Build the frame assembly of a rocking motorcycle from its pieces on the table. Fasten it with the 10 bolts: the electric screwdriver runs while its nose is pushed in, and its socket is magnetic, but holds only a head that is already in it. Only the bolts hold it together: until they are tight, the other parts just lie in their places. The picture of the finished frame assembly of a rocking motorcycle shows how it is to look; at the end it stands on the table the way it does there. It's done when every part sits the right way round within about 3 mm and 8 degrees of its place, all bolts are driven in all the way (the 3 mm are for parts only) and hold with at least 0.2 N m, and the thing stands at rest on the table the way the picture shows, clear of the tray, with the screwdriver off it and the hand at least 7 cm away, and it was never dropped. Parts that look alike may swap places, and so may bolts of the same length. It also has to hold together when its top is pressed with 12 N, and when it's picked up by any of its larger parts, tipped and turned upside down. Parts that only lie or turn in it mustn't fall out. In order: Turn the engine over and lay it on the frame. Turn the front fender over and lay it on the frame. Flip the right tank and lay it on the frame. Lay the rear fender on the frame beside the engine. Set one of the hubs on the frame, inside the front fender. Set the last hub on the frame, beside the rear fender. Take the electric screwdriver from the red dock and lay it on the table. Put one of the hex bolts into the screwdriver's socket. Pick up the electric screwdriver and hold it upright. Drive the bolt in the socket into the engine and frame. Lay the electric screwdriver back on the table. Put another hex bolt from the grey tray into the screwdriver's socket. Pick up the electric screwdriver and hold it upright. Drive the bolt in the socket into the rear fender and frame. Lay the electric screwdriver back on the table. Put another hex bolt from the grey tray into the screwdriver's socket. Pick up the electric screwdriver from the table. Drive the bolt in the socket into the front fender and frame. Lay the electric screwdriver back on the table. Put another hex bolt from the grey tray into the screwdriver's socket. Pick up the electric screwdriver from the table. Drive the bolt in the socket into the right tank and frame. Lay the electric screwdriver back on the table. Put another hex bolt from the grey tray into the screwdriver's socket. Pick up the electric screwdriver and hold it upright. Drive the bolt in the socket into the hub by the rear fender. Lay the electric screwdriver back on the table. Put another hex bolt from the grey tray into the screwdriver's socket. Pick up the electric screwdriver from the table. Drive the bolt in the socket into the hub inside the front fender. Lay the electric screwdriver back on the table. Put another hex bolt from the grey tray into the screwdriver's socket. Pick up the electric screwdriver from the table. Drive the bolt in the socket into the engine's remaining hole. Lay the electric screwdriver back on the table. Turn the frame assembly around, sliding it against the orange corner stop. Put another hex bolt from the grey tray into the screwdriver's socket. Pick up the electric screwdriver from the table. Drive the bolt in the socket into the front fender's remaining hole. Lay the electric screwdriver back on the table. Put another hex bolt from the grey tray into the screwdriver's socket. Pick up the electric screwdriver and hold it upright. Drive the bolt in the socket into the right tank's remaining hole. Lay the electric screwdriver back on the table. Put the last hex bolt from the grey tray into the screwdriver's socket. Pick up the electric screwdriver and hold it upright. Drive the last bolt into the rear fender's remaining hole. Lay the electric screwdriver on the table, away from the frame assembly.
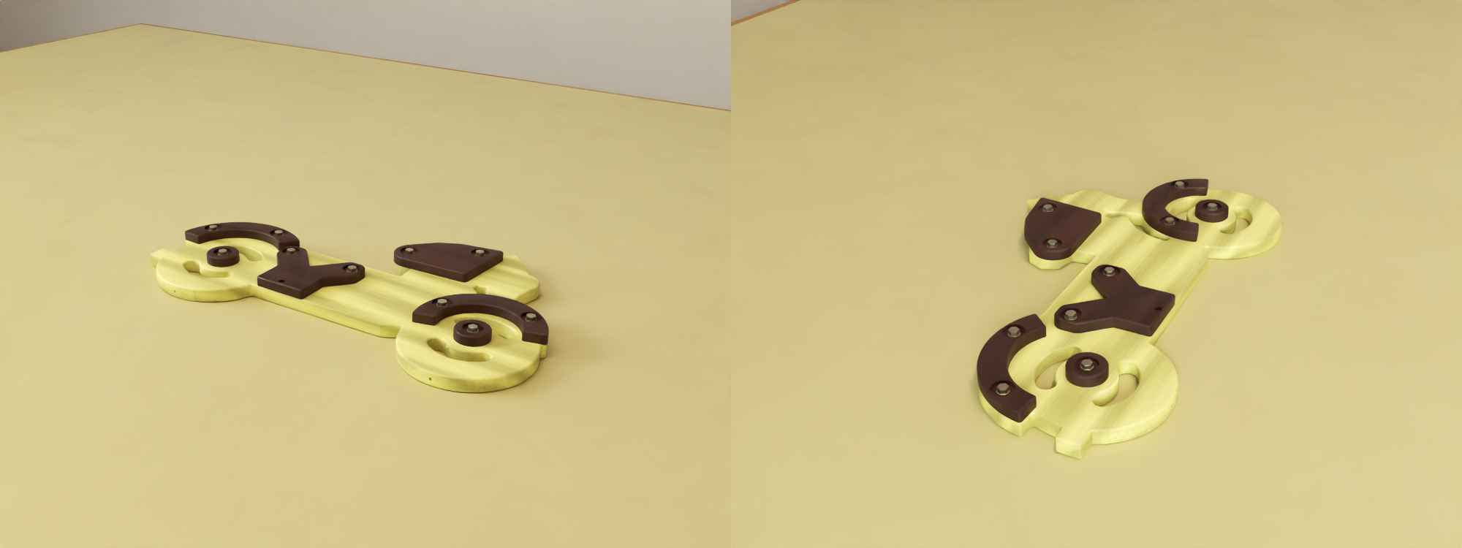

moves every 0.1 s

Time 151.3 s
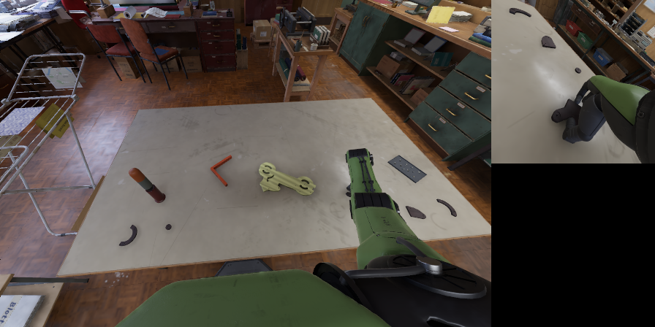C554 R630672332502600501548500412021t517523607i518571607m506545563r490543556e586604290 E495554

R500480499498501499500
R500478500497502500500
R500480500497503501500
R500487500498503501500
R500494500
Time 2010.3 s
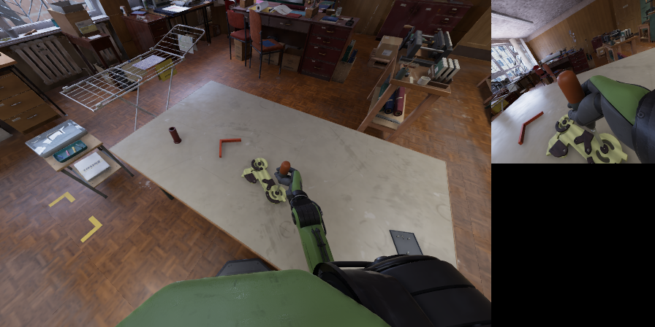C554 R535640341438549561567493574002t515547622i524564624m507562624r490545558e561630222 E495554

hold
hold
hold
hold
hold
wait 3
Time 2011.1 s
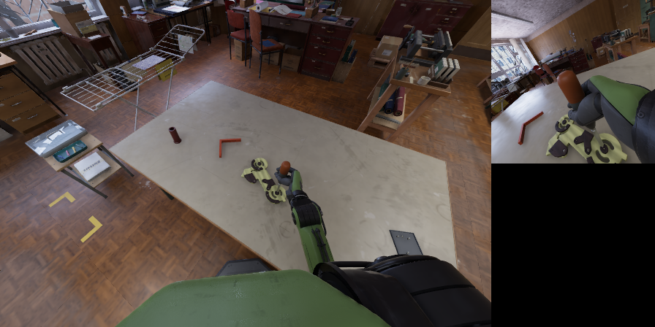C554 R535640341438549561567493574002t515547622i524564624m507562624r490545558e561630222 E495554

hold
hold
hold
hold
hold
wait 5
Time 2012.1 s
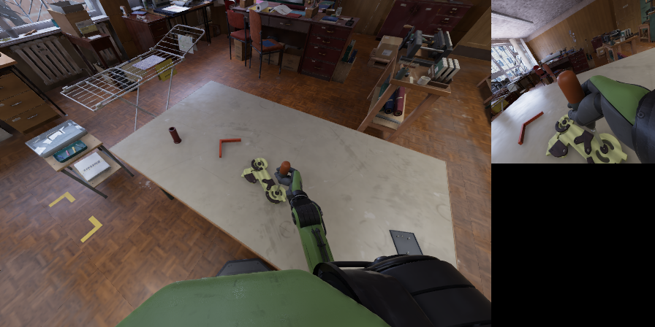C554 R535640341438549561567493574002t515547622i524564624m507562624r490545558e561630222 E495554

hold
hold
hold
hold
hold
Rt501520490
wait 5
